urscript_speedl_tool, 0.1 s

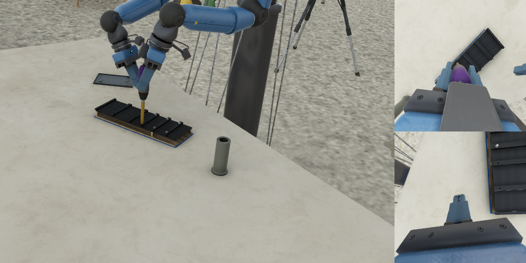R -144 663 1529, 46 86 -20, -39 -1 -92, 2. L -112 569 1309, -34 94 -4, -8 1 100, 37. Base. Camera 735, 5 48 88, 100 -9 0

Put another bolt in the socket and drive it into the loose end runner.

speedl(in_tool([0.069, 0.032, 0.037, -0.70, 0.80, 0.93]), a=5) # right
rq_move(255) # right
speedl(in_tool([0.000, 0.000, 0.000, 0.00, 0.00, 0.00]), a=5) # left
rq_move(180) # left
set_base([0.000, 0.000, 0.00])
